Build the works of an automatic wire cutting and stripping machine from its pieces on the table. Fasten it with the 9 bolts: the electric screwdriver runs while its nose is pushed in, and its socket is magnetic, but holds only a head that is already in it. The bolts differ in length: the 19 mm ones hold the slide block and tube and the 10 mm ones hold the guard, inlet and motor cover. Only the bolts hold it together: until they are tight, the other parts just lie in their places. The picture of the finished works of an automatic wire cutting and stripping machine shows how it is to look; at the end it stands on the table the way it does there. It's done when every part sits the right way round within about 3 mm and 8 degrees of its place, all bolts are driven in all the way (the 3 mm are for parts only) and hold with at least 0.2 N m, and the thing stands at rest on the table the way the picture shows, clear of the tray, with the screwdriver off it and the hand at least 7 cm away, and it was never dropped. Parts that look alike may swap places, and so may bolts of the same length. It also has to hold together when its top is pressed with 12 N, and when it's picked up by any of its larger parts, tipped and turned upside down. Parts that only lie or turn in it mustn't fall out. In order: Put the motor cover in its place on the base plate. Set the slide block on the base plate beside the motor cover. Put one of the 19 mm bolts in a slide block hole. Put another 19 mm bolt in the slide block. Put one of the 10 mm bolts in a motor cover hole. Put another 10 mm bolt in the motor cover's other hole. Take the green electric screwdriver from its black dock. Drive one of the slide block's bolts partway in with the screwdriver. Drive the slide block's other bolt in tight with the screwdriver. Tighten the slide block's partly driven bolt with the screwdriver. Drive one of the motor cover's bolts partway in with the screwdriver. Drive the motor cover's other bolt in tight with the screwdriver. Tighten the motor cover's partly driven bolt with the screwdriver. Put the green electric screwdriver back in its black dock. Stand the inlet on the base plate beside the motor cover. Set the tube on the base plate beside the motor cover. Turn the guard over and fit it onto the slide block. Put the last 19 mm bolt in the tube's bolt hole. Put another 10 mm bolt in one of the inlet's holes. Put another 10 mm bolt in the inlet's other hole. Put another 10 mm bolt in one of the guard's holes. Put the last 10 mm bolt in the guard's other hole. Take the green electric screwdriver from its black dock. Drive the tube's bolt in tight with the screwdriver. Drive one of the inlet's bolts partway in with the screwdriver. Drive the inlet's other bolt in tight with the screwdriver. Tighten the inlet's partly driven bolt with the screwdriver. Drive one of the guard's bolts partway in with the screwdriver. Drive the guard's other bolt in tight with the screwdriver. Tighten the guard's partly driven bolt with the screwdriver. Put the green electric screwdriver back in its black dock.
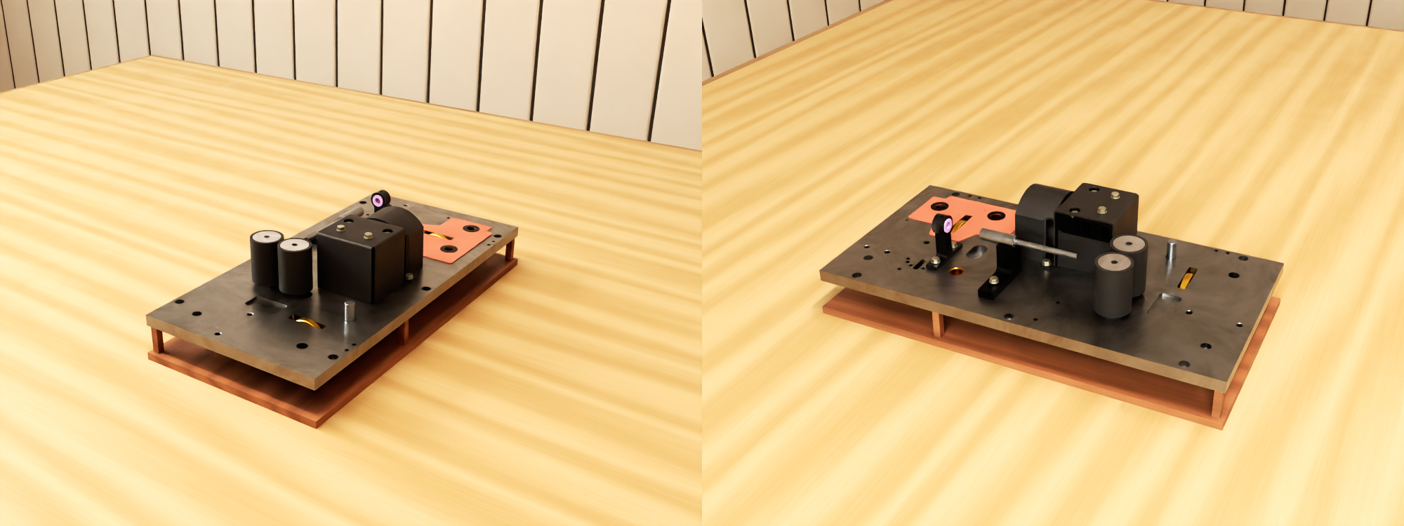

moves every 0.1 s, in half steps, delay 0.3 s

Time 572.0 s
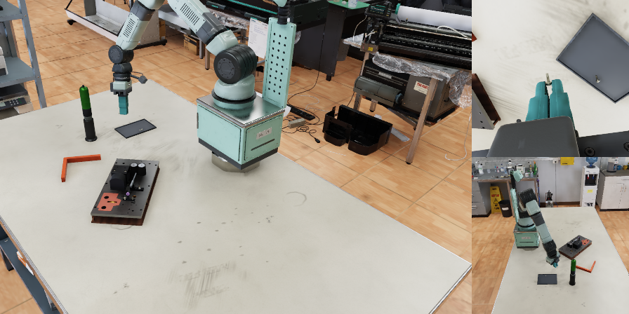C533 R399706640502596472507528596006e445584654

R506466393469518465500
R511472392471516459500
R517480394474514456500
R522488391478512451500
R525496395481510448500
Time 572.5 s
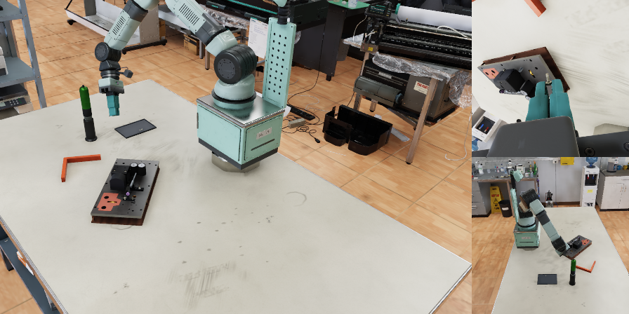C533 R398694612517581444535549580006e442586651

R529504402485506447500e453562470
R534510406488504446500
R538512411492500445500
R542516413497496442500
R542522421500496448500
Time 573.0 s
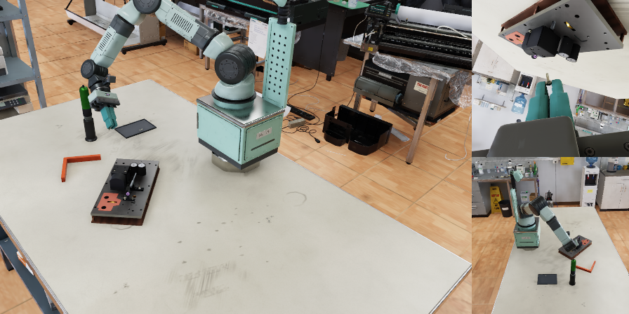C533 R403692584541555427563540566006e430598643

R540528433499496456500
R533534448500496466500
R525538462500496479500
R519536474501498490500
R511530485
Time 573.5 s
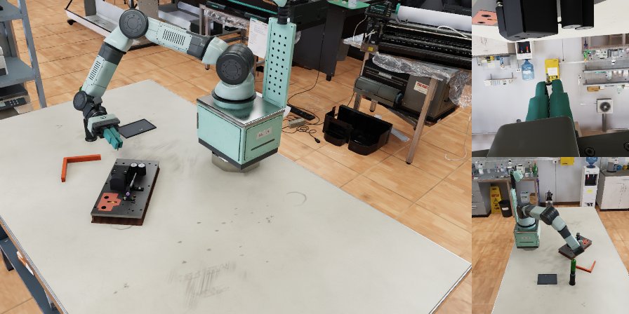C533 R414697562563527427574508567006e420616631

R506520494
R503510497
hold
R500502500
hold
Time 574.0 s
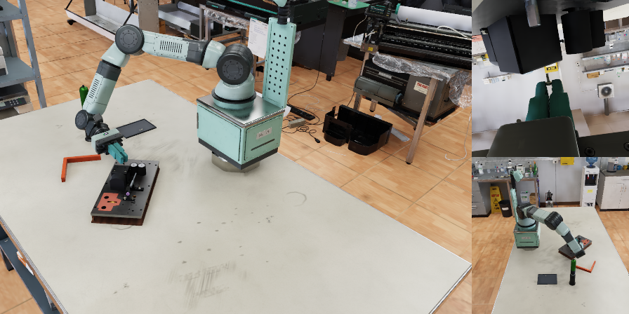C533 R418704556567520429573500568006e417626625

hold
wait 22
R503502499
R503506497
R503508497
R501508498
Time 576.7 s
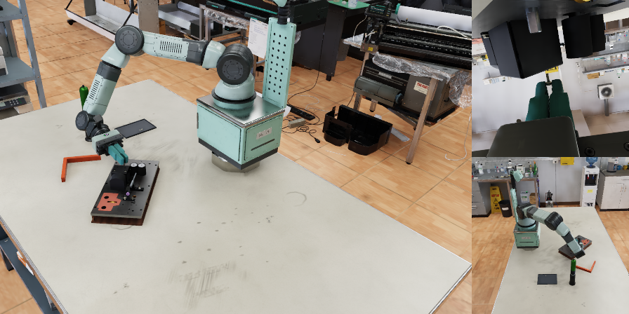C533 R419705556567521429573500568006e417626625

hold
hold
hold
R500502500
hold
